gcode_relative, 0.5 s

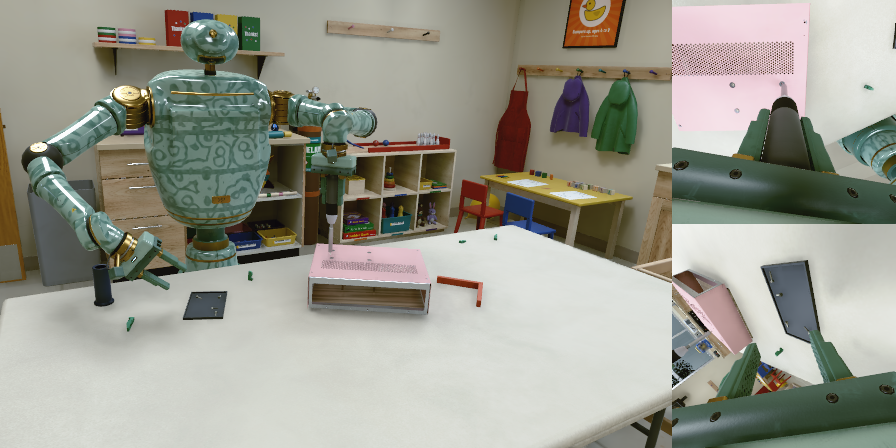R 490 -218 93, 6 77 -63, -30 -59 -75, 57. L 533 198 262, 1 0 -100, -71 -71 -1, 33. Base. Camera 1681 -419 600, -84 46 -30, 47 88 4

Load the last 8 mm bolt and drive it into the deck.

T1 G91 G1 X16.4 Y-52.9 Z-14.3 A-15.2 B21.2 C-32.3 S68.8
T2 G91 G1 X1.6 Y3.4 Z-2.9 A0.0 B0.0 C0.0 S0.1
